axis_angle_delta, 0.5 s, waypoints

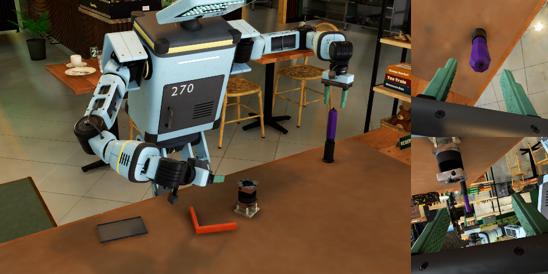R 481 -170 185, -37 82 -43, -91 -41 0, 84. L 352 493 256, 0 -2 -100, -97 -26 0, 59. Camera 1559 -826 870, -78 47 -40, 52 86 -1

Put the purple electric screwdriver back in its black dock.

done
